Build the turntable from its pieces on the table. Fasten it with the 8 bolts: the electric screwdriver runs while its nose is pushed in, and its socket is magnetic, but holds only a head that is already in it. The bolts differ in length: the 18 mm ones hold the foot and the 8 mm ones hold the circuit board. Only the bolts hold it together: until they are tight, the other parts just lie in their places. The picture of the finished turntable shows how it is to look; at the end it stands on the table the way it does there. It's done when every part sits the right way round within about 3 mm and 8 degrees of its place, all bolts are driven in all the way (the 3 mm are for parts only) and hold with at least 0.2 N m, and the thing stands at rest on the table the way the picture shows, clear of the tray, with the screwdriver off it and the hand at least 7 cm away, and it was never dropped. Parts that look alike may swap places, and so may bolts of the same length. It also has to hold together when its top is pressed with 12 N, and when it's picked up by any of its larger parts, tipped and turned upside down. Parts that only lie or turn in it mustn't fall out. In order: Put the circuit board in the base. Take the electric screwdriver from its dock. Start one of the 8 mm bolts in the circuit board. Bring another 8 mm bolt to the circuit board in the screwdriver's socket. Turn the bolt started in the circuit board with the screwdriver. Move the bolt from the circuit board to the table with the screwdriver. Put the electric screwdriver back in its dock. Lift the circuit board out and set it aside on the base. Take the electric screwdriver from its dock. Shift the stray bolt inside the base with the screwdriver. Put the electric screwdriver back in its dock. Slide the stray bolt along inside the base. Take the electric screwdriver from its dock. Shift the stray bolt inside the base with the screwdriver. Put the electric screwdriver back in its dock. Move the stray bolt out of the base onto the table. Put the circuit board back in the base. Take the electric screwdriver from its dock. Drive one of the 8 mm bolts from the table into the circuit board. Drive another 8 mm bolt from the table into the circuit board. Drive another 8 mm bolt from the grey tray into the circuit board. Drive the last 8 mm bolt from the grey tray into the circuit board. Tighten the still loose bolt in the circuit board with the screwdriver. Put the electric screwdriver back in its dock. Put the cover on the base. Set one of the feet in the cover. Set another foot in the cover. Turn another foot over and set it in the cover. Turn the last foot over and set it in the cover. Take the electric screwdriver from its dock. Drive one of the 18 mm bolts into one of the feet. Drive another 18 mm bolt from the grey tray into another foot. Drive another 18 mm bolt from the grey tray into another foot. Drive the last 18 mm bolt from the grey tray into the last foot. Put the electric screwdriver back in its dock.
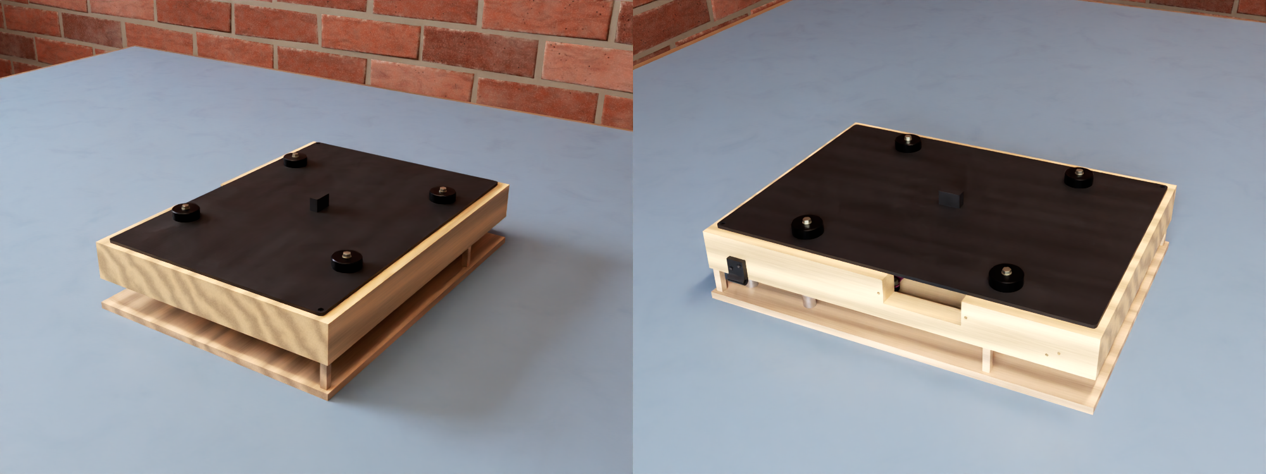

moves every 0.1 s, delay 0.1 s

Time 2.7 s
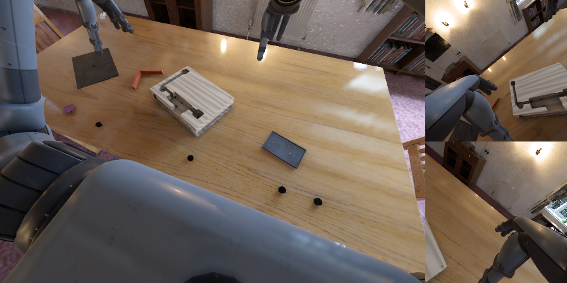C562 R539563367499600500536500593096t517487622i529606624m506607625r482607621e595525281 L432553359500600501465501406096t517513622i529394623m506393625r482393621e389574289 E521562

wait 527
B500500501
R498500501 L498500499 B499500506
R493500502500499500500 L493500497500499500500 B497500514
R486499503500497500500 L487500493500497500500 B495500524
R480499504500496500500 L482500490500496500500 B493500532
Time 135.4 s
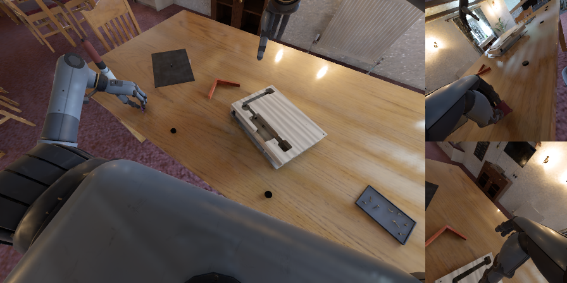C562 R539563367499600500536500593096t517487622i529606623m506607625r482607621e594523281 L419621359519598505405520475007t516465624i525441624m506441625r487460566e395595269 E521562

L495500498502500495500
L494500498501500494500
L494501499501500494500
L495501499502500495500
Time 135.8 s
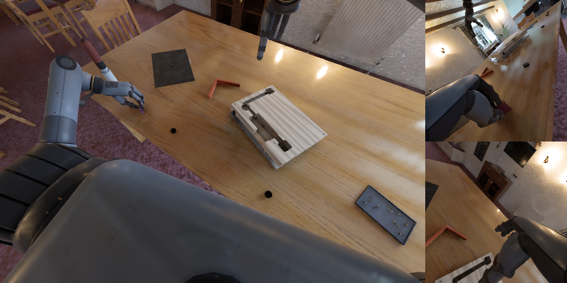C562 R539563367499600500536500593096t517487622i529606623m506607625r482607621e594523281 L417621358528596507407529476007t516465624i525441624m506441625r487460566e396596268 E521562

L495500499501500496500
L495500498501500496500i500500501
L497501499501500497500
L498501499
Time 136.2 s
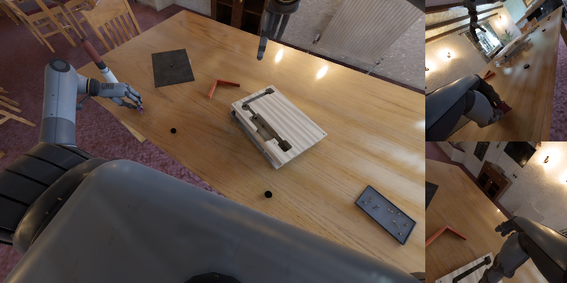C562 R539563367499600500536500593096t517487622i529606623m506607625r482607621e594523281 L415621358534594509409535477007t516465624i525441625m506441625r487460566e397597268 E521562

hold
hold
hold
Li500501499
Lm500500499
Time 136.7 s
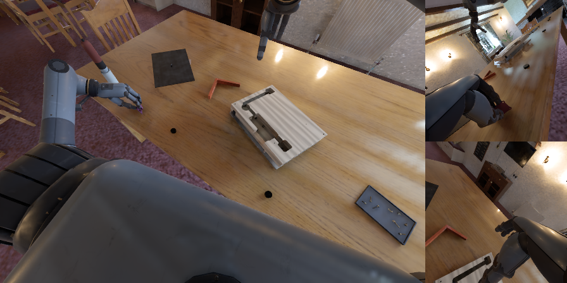C562 R539563367499600500536500593096t517487622i529606623m506607625r482607621e594523281 L415621358534594509409535477007t516465624i525441625m506441625r487460566e397597268 E521562

hold
hold
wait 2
Lm500499501
hold
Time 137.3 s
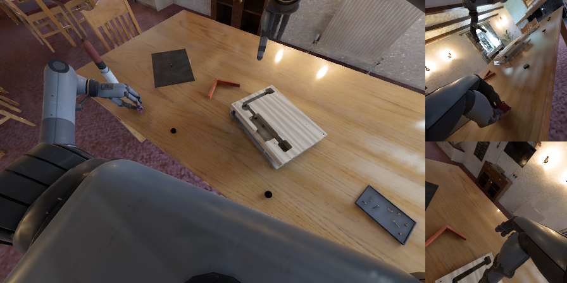C562 R539563367499600500536500593096t517487622i529606623m506607625r482607621e594523281 L415621358534594509409535477007t516465624i525442624m506442624r487460566e397597268 E521562

hold
hold
hold
Li500501501
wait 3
Lm500500501
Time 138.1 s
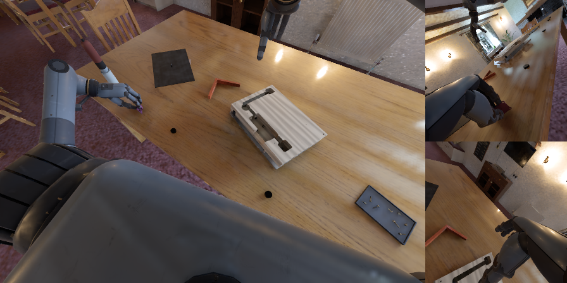C562 R539563367499600500536500593096t517487622i529606623m506607625r482607621e594523281 L415621358534594509409535477007t516465624i524442625m506441625r487460566e397597268 E521562

Li500500499
Lm500501500
hold
hold
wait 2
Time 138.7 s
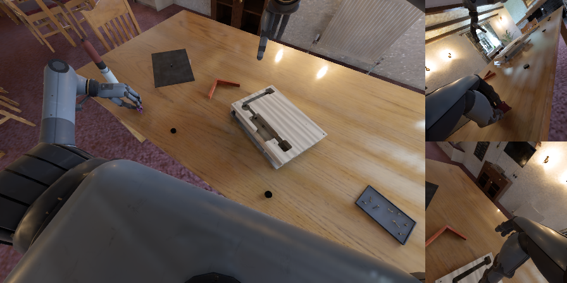C562 R539563367499600500536500593096t517487622i529606623m506607625r482607621e594523281 L415621358534594509409535477007t516465624i525442624m506442625r487460566e397597268 E521562

Li500499500
hold
hold
Lm500499500
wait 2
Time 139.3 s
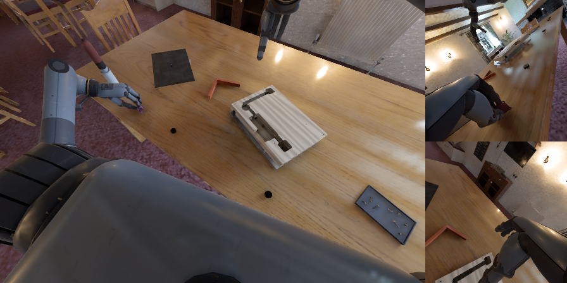C562 R539563367499600500536500593096t517487622i529606623m506607625r482607621e594523281 L415621358534594509409535477007t516465624i525441624m506441625r487460566e397597268 E521562

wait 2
Li500501501
hold
Lm500501499
hold
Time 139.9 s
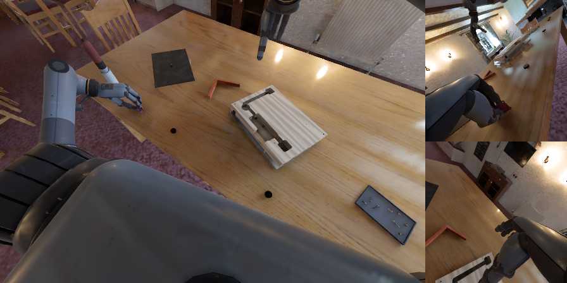C562 R539563367499600500536500593096t517487622i529606623m506607625r482607621e594523281 L415621358534594509409535477007t516465624i525441625m506441625r487460566e397597268 E521562

hold
Li500500499
hold
hold
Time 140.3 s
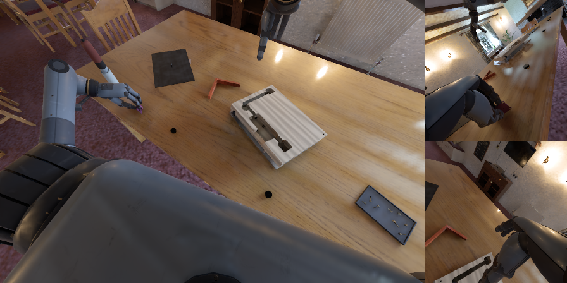C562 R539563367499600500536500593096t517487622i529606623m506607625r482607621e594523281 L415621358534594509409535477007t516465624i525442624m506442624r487460566e397597268 E521562

Lm500500501
Lm500499501
hold
hold
hold
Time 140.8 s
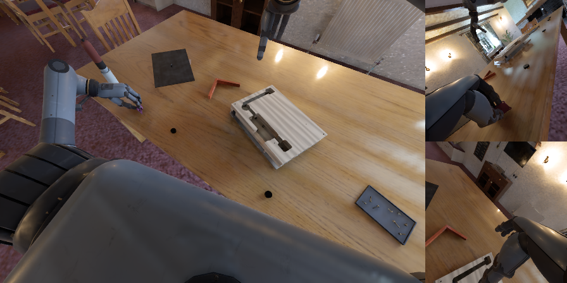C562 R539563367499600500536500593096t517487622i529606623m506607625r482607621e594523281 L415621358534594509409535477007t516465624i525441624m506442624r487460566e397597268 E521562

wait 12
Li500500501
hold
hold
hold
hold
Li500500499
hold
Li500501499
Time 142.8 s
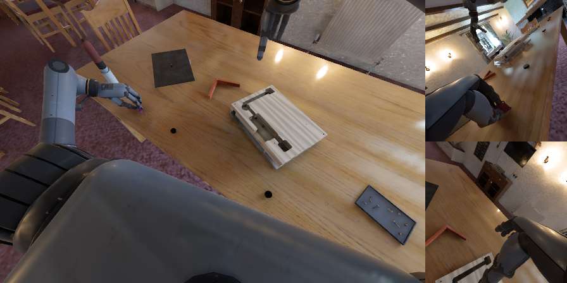C562 R539563367499600500536500593096t517487622i529606623m506607625r482607621e594523281 L415621358534594509409535477007t516465624i525441625m506441625r487460566e397597268 E521562

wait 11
Lm500501500
Li500501500
hold
hold
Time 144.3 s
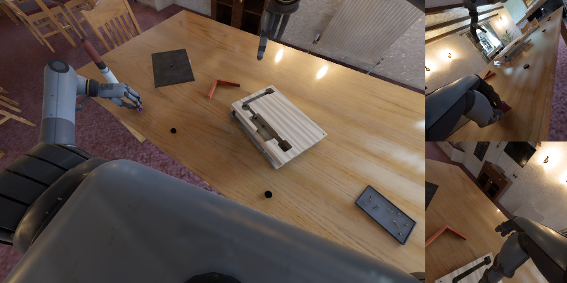C562 R539563367499600500536500593096t517487622i529606623m506607625r482607621e594523281 L415621358534594509409535477006t516465624i524442625m506442625r487460566e397597268 E521562

hold
Lm500499500
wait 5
L500501500500500499500i500499500m500499501
L498501500500499498500
L497501500500497497500
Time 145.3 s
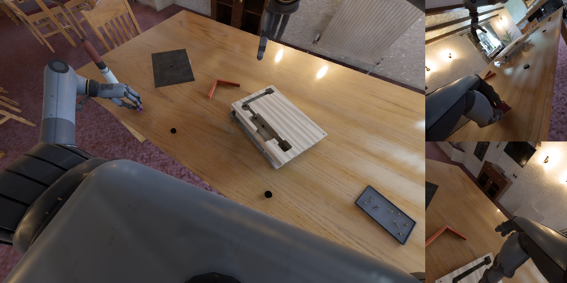C562 R539563367499600500536500593096t517487622i529606623m506607625r482607621e594523281 L414621358535593510410536476008t516465624i525441625m506441625r487460566e397597268 E521562

L496501499501498497500
L496501499501499497500i500501500
L496501499501500497500m500501500
L496501499501500497500
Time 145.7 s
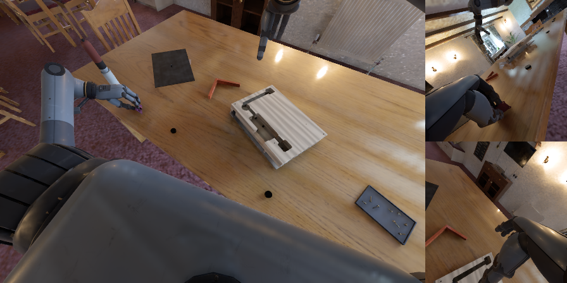C562 R539563367499600500536500593096t517487622i529606623m506607625r482607621e594523281 L413621357539591512412541475008t516465624i525441625m506441625r487460566e398598267 E521562

L498501500501500497500m500501499
L499501500t500502500i500499500m500499499
L502501500499500501500t500504500i500496500m500496499
L506501501499500504500t500502500i500498500m500498500
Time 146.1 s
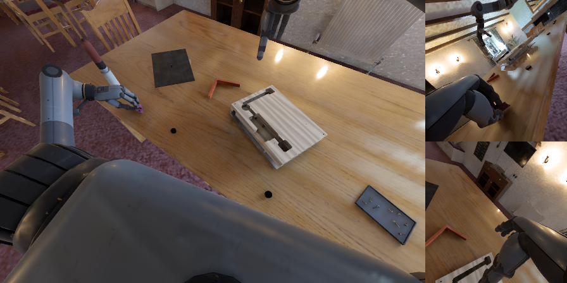C562 R539563367499600500536500593096t517487622i529606623m506607625r482607621e594523281 L413622357541590512413543475010t516466624i525440625m506441624r487460566e398598267 E521562

L507502502499500505500t500506500i501493500m500493501
L506503502498500506500t500502500i500496500m500496501
L505504501498500507500t500507500i501491500m500490501
L504504501498500507500t501502500i500496500m500495501
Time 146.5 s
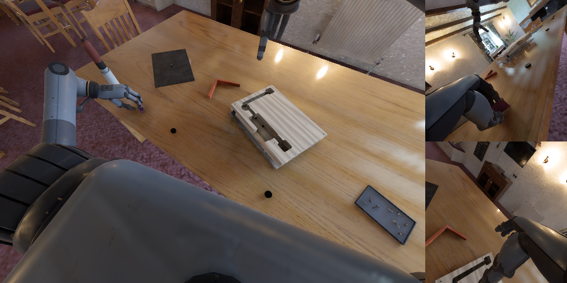C562 R539563367499600500536500593096t517487622i529606623m506607625r482607621e594523281 L415622358533594510410534474021t516471624i525433625m506434624r487460566e397597267 E521562

L504505501497500508500t501507500i501492500m500491500
L504505501497500509500t500502500i500496500m500495500
L503505501498500508500t500507500i501492499m500491499
L503504500498500507500t500503500i500497499m500495500
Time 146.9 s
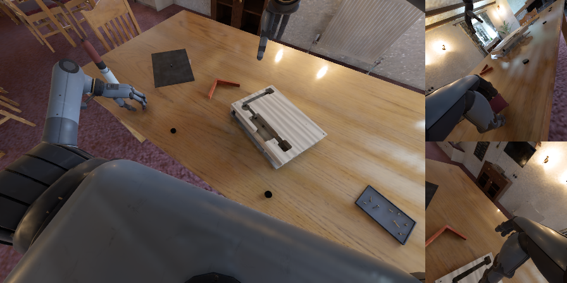C562 R539563367499600500536500593096t517487622i529606623m506607625r482607621e594523281 L416624359522597507406523473035t517476624i526424625m506425624r487460566e396596268 E521562

L502504500498500507500t500508500i501493499m500491500
L501504500498500507500t500510500i501491500m500489500
L499503499498500506500i501491500m500490499
L497502499499500504500
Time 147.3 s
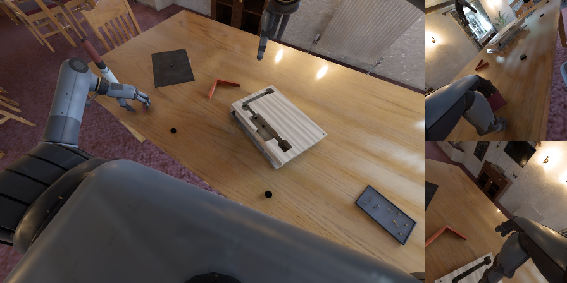C562 R539563367499600500536500593096t517487622i529606623m506607625r482607621e594523281 L417626359512599503405512472054t517484624i527414624m506413624r487460566e395594268 E521562

L496502499500500502500t500506500i500502500m500503500
L495501499500500501500t500506500i499505501m500506501
L495501499t500507500i499506501m500506501
L495502499
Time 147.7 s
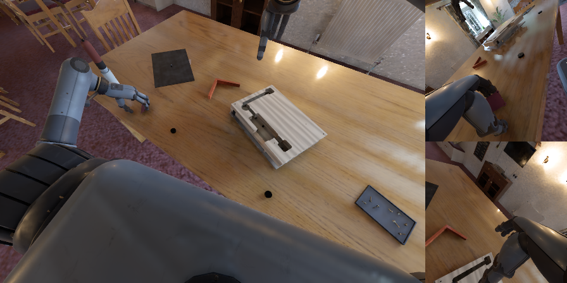C562 R539563367499600500536500593096t517487622i529606623m506607625r482607621e594523281 L415626358509600503404510472054t517487624i527416624m506416624r487460566e394594268 E521562

L495502499t500505500m500502500
L494501499
L494501499t499506500
L495499499
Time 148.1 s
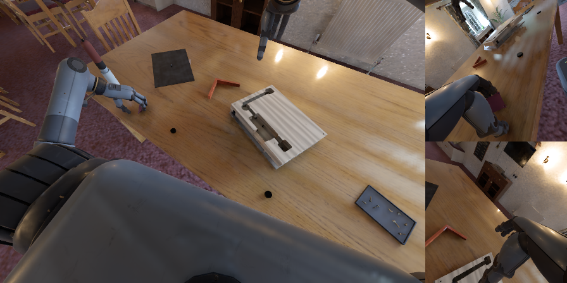C562 R539563367499600500536500593096t517487622i529606623m506607625r482607621e594523281 L413626358509600503404510472054t517489623i527419625m506418624r487460566e394593267 E521562

L497495499500500501500t499504500
L499489500499500502500t499500500
L501480502499500503500t500497500
L502473504499500505500t500496500
